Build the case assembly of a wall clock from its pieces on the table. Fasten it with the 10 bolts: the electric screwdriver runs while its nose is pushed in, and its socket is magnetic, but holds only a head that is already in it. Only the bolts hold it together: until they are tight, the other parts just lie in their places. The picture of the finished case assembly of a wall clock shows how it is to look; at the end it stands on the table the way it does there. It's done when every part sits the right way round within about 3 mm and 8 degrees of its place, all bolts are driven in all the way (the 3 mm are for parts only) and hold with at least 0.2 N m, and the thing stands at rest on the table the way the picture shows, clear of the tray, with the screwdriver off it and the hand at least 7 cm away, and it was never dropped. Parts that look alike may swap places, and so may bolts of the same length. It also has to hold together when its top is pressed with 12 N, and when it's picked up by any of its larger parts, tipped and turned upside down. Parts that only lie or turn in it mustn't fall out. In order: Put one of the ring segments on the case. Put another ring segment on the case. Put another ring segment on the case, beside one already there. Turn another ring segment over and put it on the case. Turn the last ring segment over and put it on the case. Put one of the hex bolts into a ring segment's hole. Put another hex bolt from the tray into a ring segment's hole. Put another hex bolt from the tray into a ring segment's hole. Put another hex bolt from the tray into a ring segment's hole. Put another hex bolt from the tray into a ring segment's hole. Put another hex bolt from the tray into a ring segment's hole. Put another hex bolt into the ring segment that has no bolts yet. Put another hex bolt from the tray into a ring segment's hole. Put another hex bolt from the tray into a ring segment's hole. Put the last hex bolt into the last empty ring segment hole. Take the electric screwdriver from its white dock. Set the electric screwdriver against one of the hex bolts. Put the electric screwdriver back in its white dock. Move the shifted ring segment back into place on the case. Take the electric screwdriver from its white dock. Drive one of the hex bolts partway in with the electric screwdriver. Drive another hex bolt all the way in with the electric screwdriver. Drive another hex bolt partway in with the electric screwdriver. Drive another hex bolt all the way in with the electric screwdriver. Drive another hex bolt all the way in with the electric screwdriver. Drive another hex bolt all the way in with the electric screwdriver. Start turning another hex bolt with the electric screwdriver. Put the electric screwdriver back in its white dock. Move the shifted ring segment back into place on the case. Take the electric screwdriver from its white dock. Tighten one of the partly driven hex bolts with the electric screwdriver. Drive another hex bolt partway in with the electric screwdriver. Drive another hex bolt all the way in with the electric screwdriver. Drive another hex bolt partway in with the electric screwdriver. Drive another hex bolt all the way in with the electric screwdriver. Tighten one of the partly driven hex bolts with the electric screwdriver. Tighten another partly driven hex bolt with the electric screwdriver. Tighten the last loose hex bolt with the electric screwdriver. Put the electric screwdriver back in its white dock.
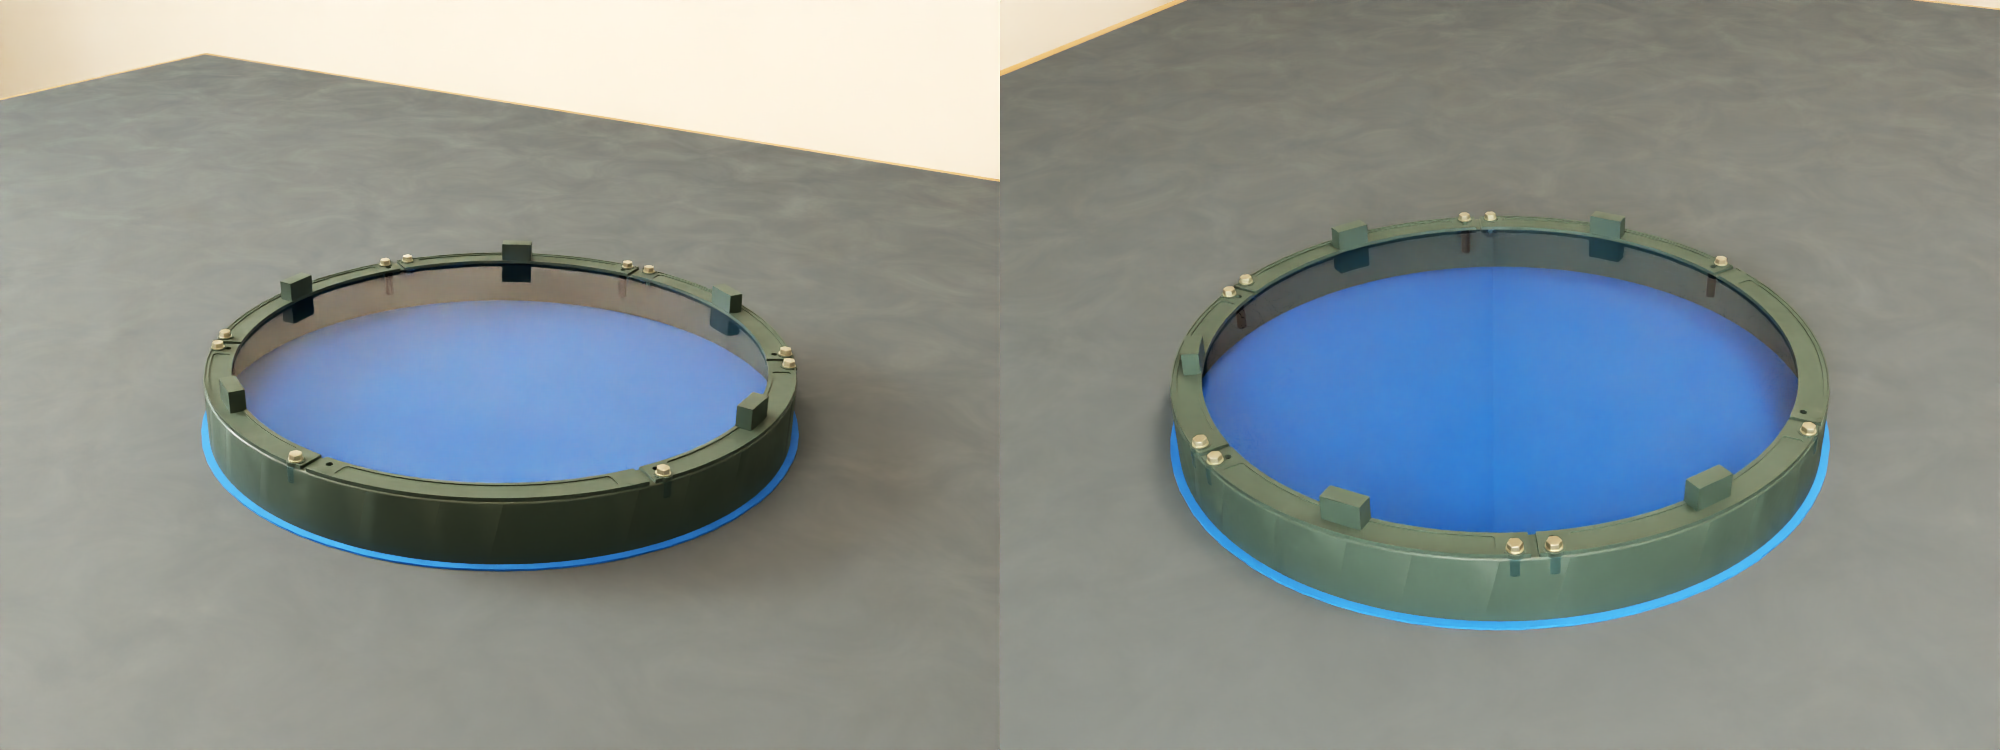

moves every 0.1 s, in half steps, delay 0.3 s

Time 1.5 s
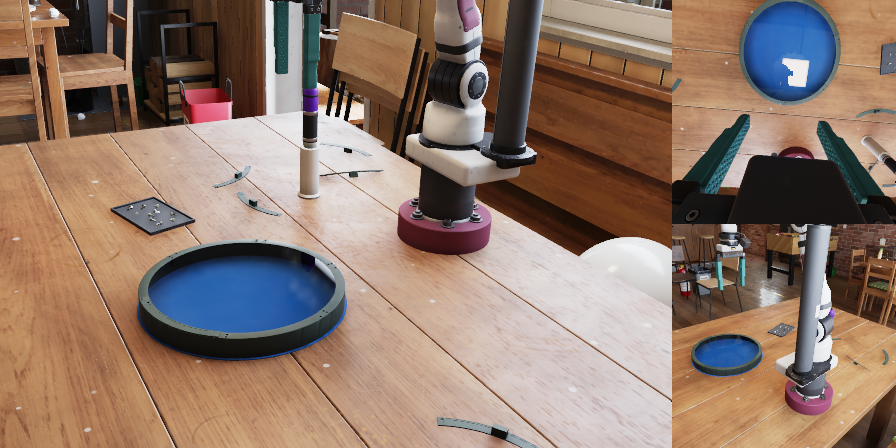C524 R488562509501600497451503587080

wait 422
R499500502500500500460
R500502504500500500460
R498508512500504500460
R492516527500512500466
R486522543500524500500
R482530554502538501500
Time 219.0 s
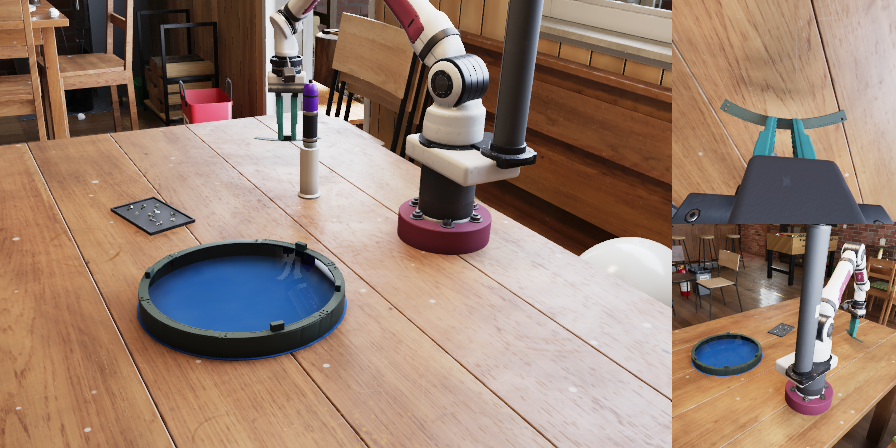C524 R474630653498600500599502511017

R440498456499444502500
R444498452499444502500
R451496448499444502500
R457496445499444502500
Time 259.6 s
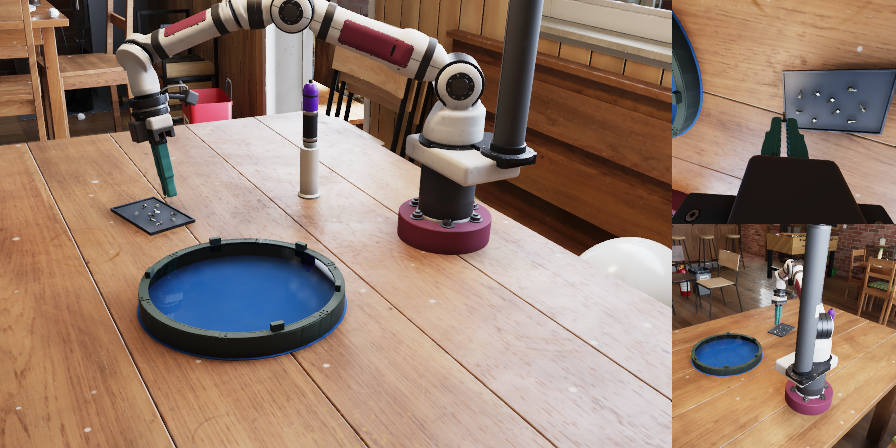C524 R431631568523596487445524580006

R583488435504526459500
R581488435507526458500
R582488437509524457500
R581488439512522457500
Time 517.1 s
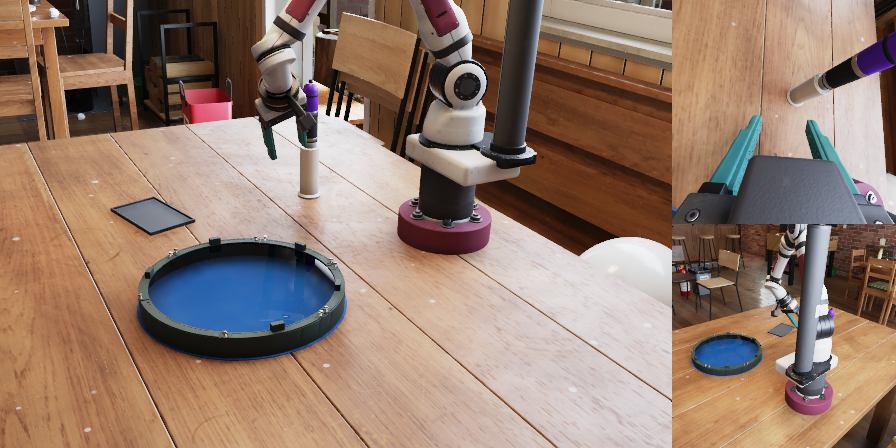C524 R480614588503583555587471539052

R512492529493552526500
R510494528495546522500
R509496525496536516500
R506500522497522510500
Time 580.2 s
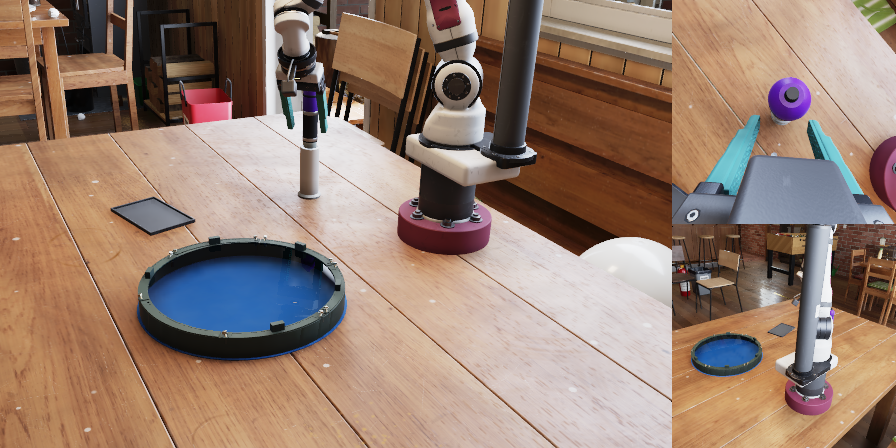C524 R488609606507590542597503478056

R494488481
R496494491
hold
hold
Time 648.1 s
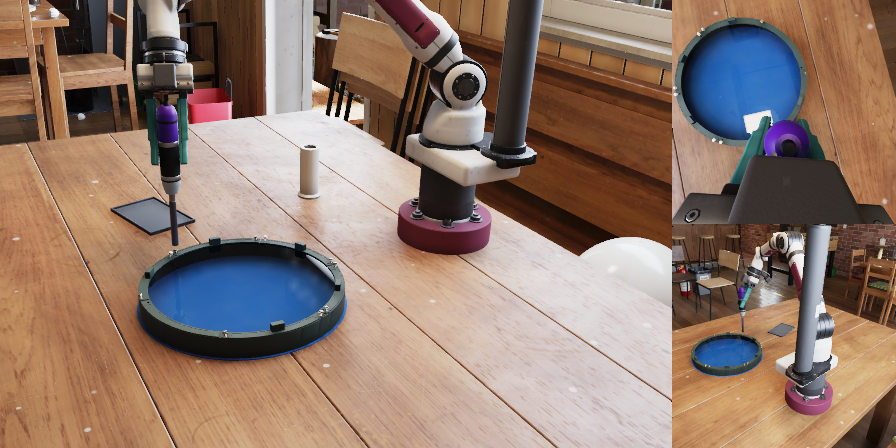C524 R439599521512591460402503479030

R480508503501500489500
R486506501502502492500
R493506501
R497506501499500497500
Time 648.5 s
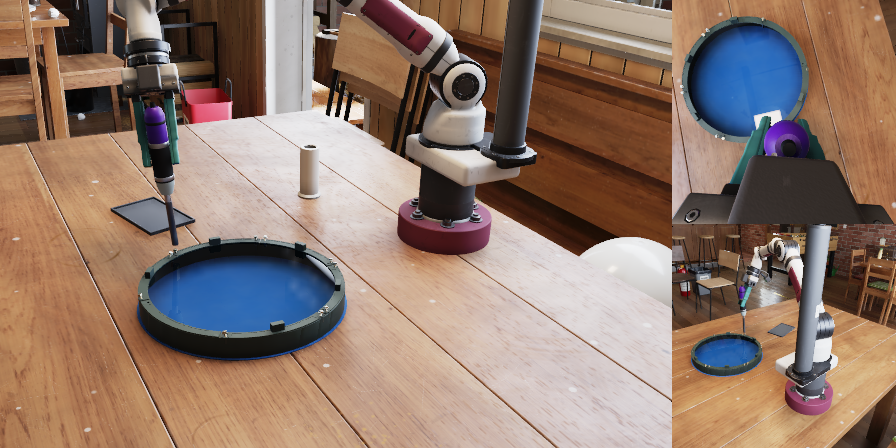C524 R436600523520590461403512478030

R499506502
R500508500
R500508500
R500508500
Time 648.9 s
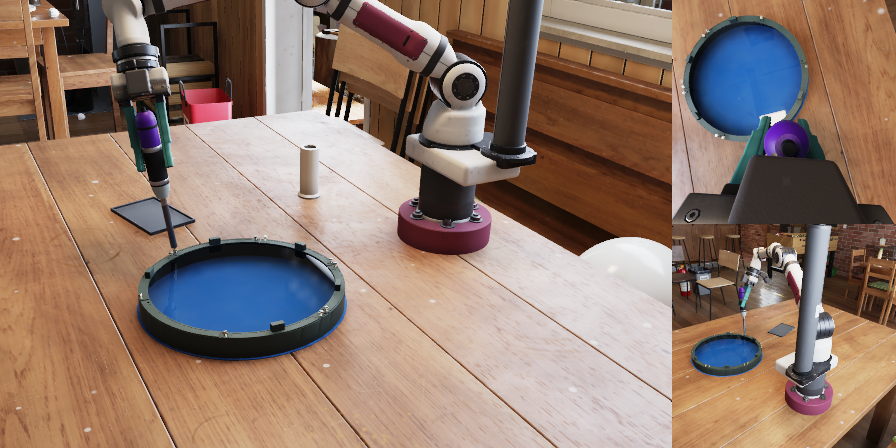C524 R434602523524589462404517479030

R497506501501500498500
R496504500502500496500
R494504499500500496500
R496506500
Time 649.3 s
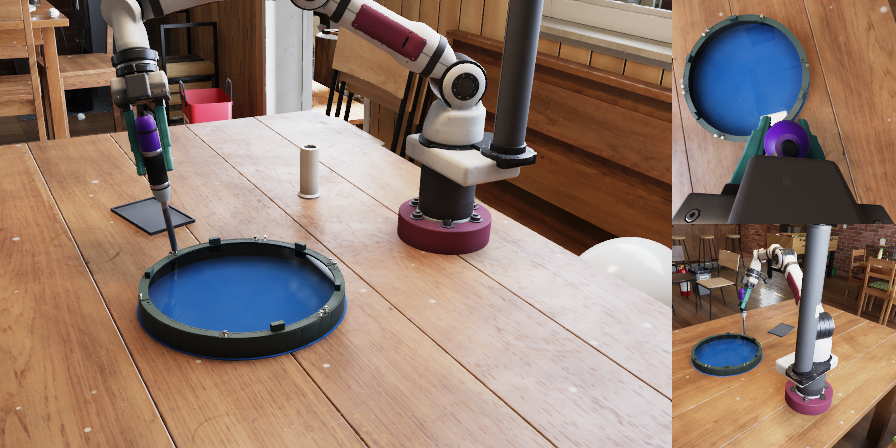C524 R434603523524589462404517479030

R500506500501500498500
R504504502501500503500
R510502503500500509500
R516500504500500513500
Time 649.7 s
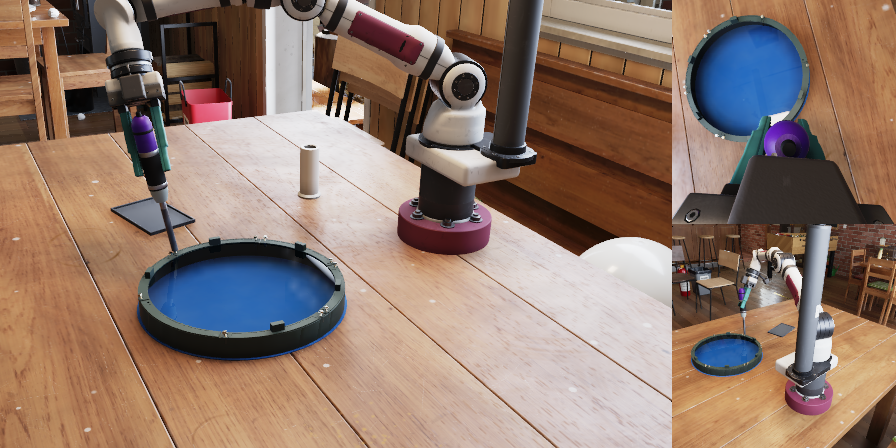C524 R433603523527588462404520479030

R520500502498500517500
R520500502498500517500
R517502502499500515500
R512504502499500511500
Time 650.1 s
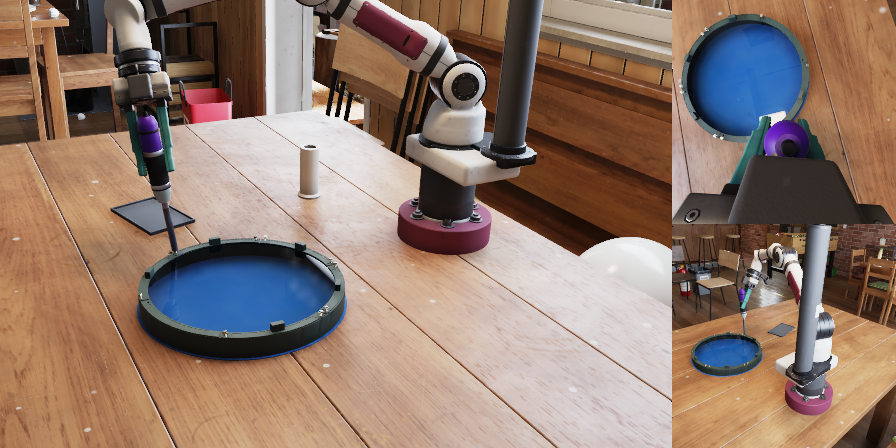C524 R435603523522589461403515479030

R508504502498500508500
R504504502500498504500
R502504501
R500504500
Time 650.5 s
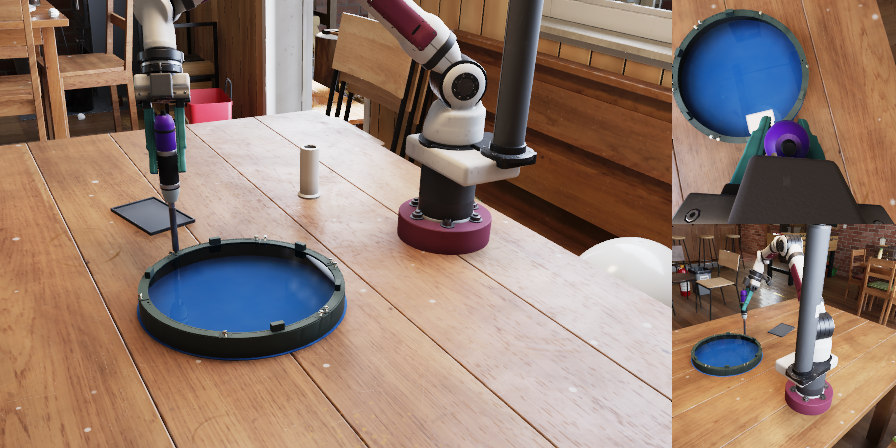C524 R438603524512591459402504479030

hold
hold
hold
hold
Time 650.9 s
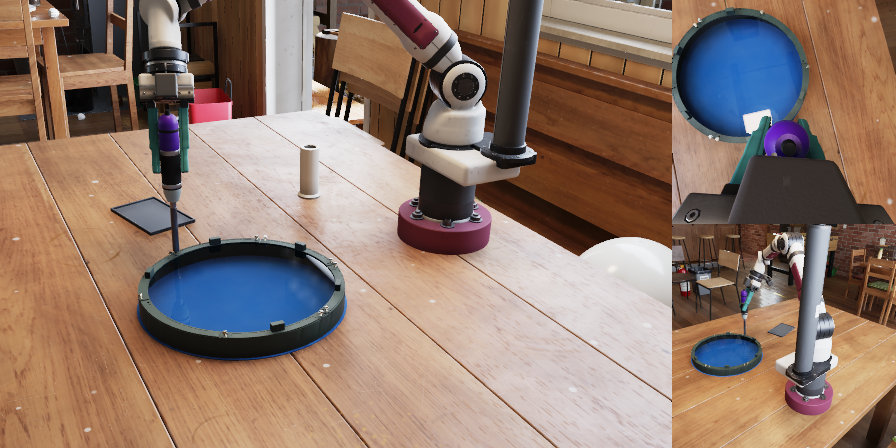C524 R439603524511591459402502478030

hold
hold
hold
R500506500
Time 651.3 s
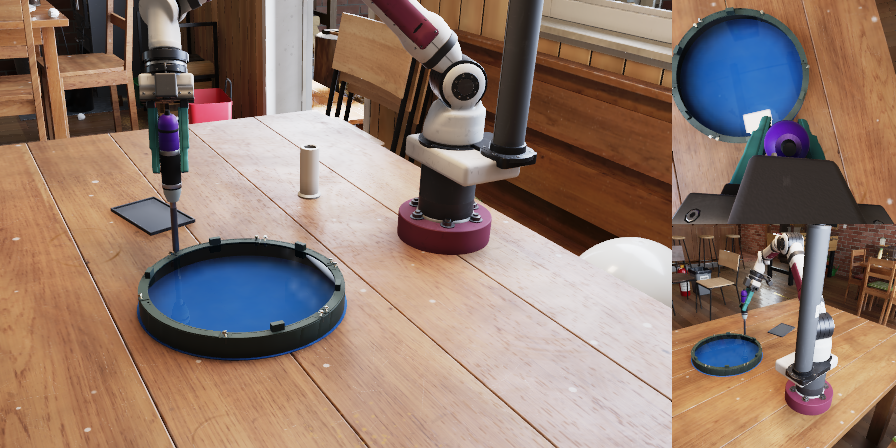C524 R439603524511591459402502478030

hold
R499506502
hold
hold
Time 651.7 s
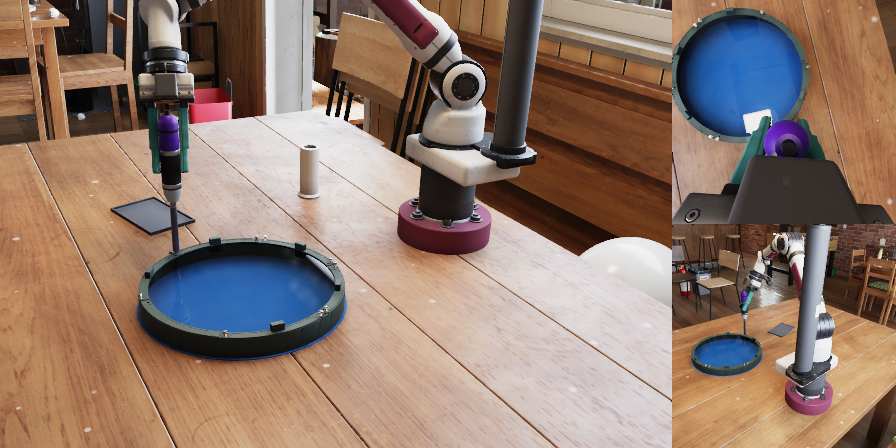C524 R439603524511591459402502478030

R498506499
hold
R500506500
hold
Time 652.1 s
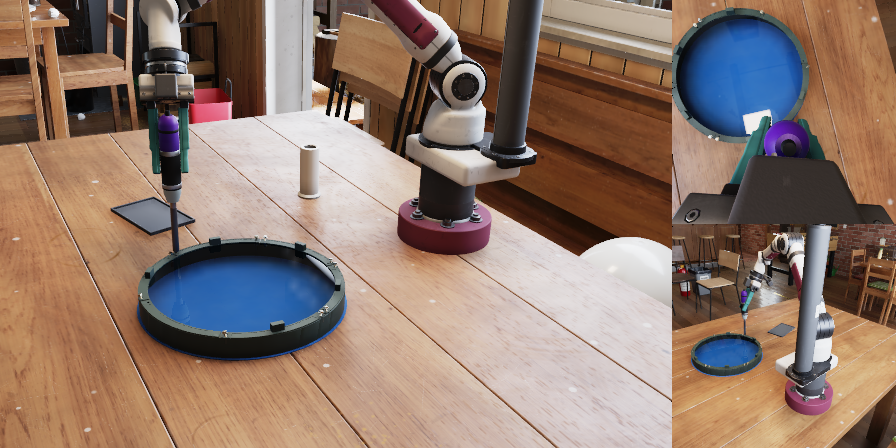C524 R439603524511591459402502478030

hold
hold
hold
hold
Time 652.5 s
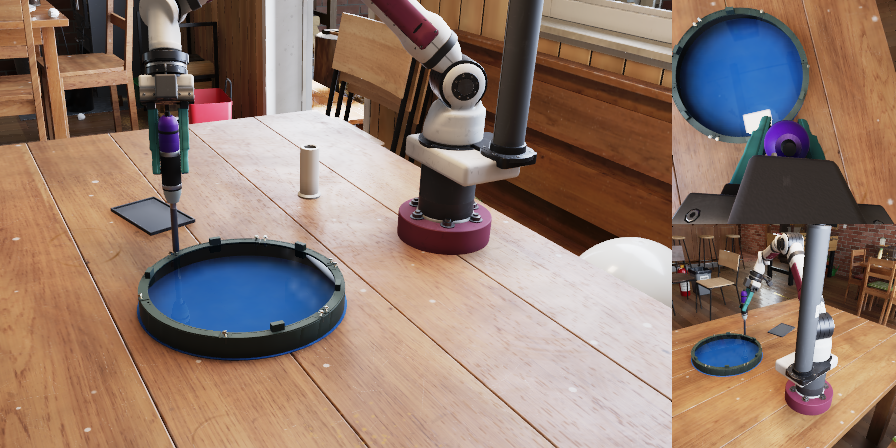C524 R439604524511591459402502478030

hold
hold
hold
R500500500
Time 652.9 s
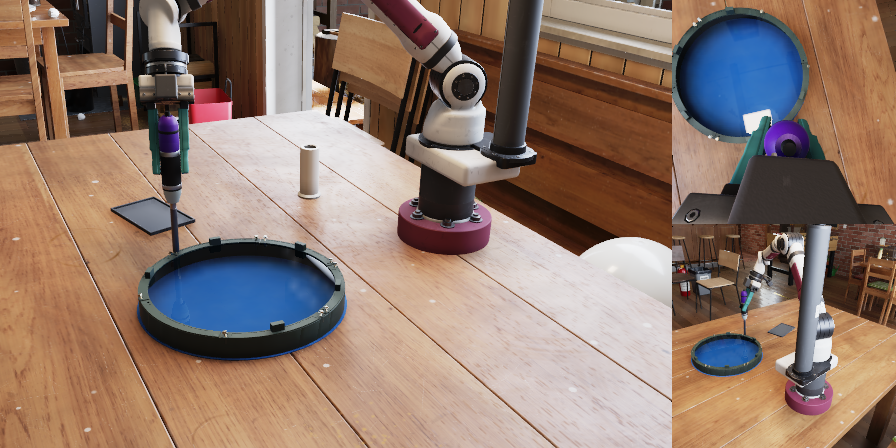C524 R439604524511591459402502478030

R498496499
hold
hold
R499498502
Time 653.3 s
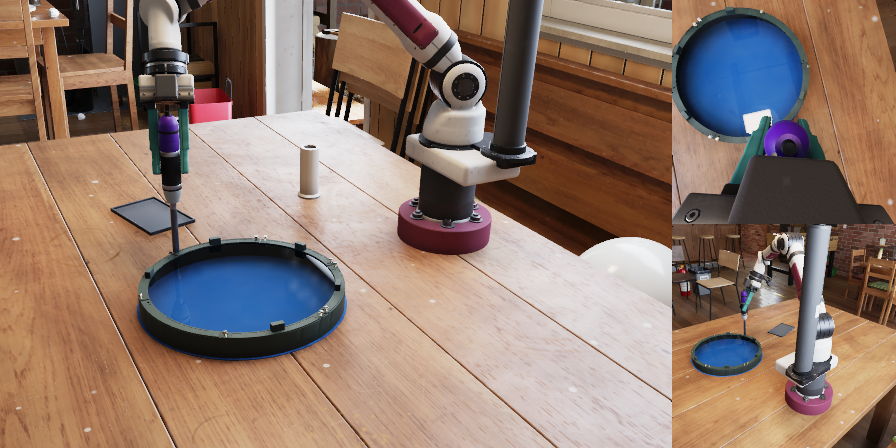C524 R439603524511591459402502478030

hold
hold
hold
hold
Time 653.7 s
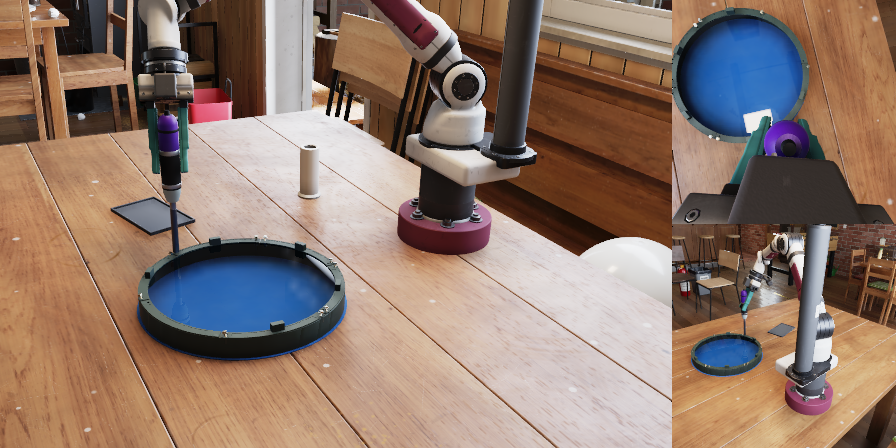C524 R439603524511591459402502478030

hold
hold
hold
hold
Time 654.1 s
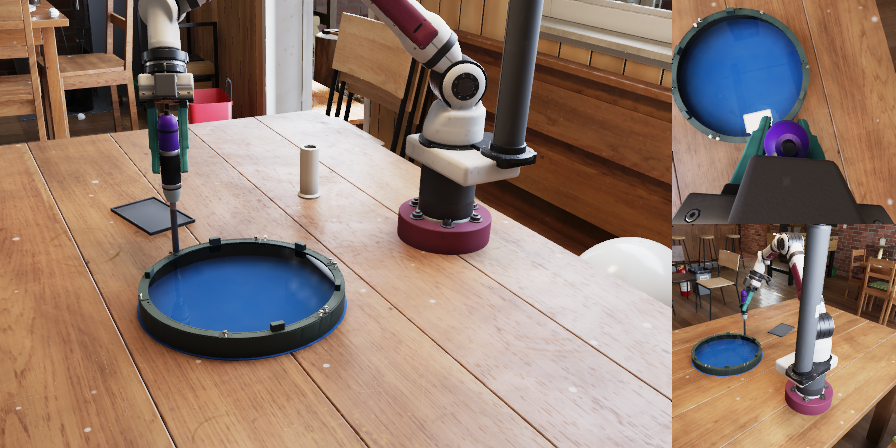C524 R439603524511591459402502478030

hold
hold
hold
hold
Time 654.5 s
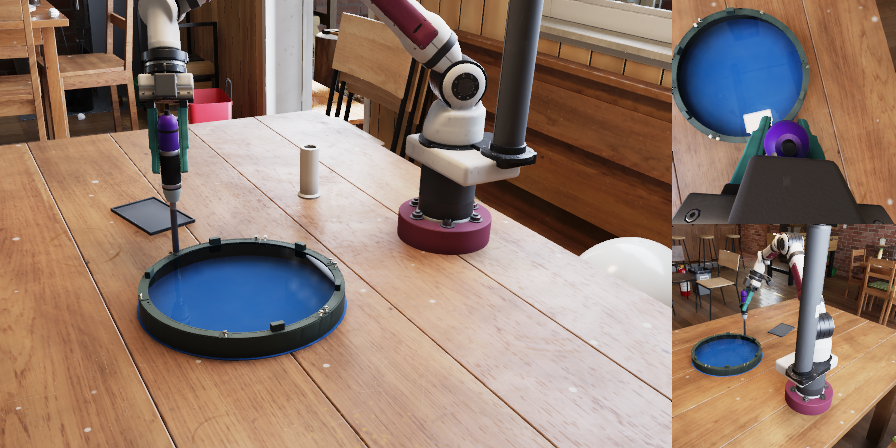C524 R439603524511591459402502478030

hold
hold
hold
hold
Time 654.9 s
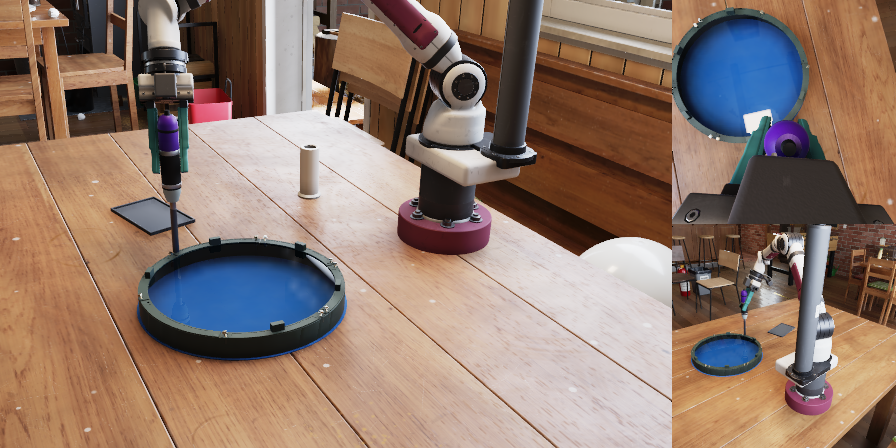C524 R439603524511591459402502478030

hold
R500494500
R500474500
R500454500
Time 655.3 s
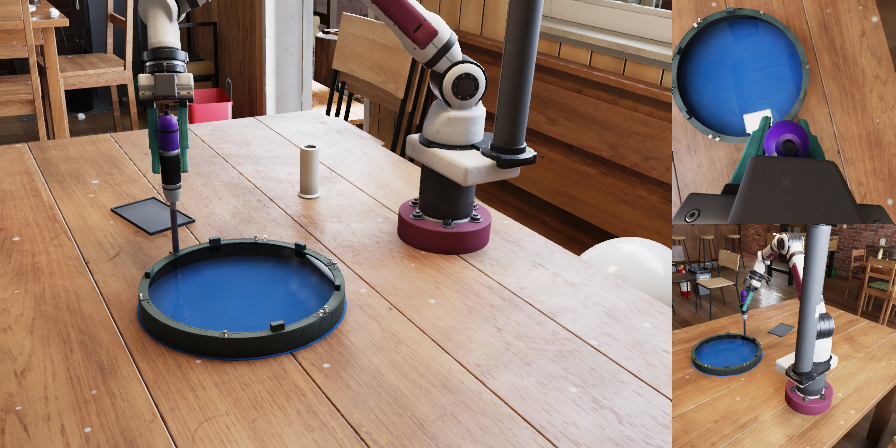C524 R439603524511591459402502478030

R504454502
R511468506500496500500
R526482512500492500500
R542492518502486501500
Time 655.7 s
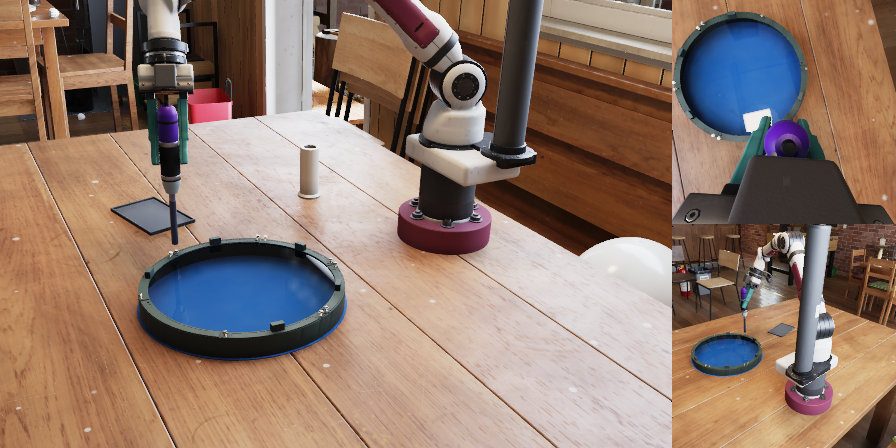C524 R439598524511591460402502478030

R565500526503480499500
R584504534501472498500
R595504538501468498500
R595504538502470496500
